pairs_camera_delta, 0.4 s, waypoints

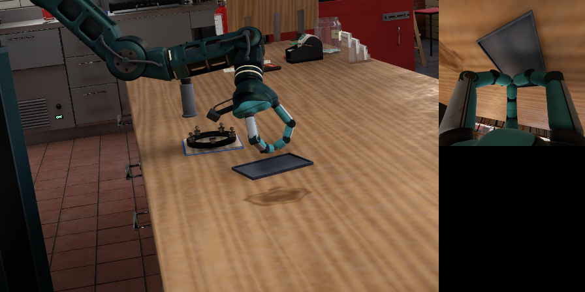R 115 13 1407, 37 93 7, 49 -26 83, 6, tips 0 -11 135, 10 6 136, -10 6 136. Base. Camera 1194, -11 -96 -27

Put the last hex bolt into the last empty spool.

position x=-13 y=-2 z=-1 rotation rx=+10.5 ry=+33.4 rz=-10.4 grip=-6 thumb thumb_x=+0 thumb_y=+2 thumb_z=-1 index index_x=-2 index_y=-3 index_z=-1 middle middle_x=+1 middle_y=-2 middle_z=-1 | base forward=+0 left=+0 turn_left=+0.0
